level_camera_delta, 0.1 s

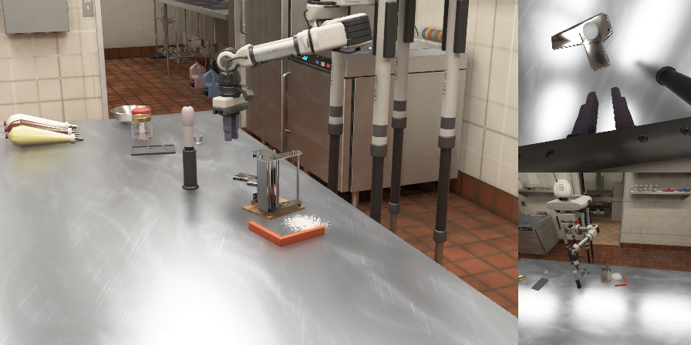R -85 519 2009, 1 100 -1, -58 0 -82, 21. Base. Camera 648, 0 30 95, 100 1 0

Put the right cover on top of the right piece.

R506532505500487501500 B500500500
